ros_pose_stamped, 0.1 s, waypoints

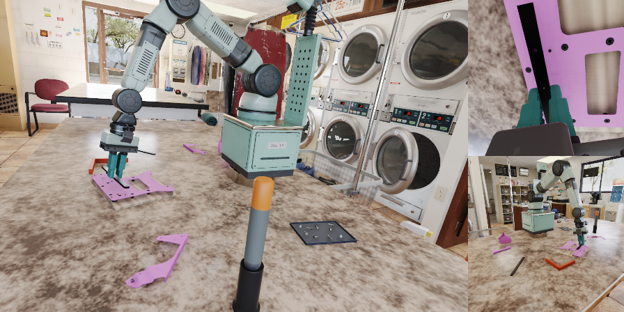R 502 31 64, 17 7 -98, -93 -31 -18, 13. Camera 500 835 371, -42 -86 -28, -91 41 10
pose: {position: {x: 0.5017, y: 0.0313, z: 0.0637}, orientation: {x: -0.809, y: 0.581, z: -0.050, w: 0.077}}
gripper: {position: 0.0127}

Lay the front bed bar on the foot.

pose: {position: {x: 0.5143, y: 0.0096, z: 0.0493}, orientation: {x: -0.806, y: 0.584, z: -0.055, w: 0.077}}
gripper: {position: 0.0000}
